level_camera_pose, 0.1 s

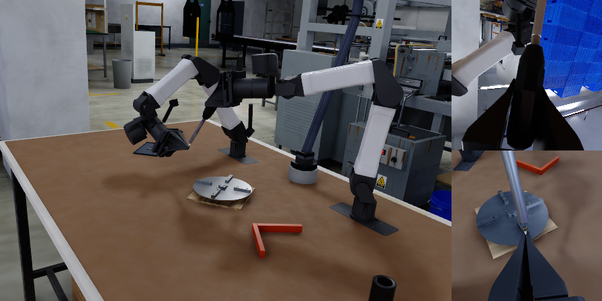R -100 404 1250, 63 42 -65, -66 -16 -74, 1. L -28 255 1215, -88 14 44, -45 -3 -89, 29. Camera 531, 2 31 95, 100 -6 0
R475601563563542435434484426001 L493564554412514544455497411029

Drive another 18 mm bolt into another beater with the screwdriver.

R475601563563542435434484426000 L493564554412514544455497411018
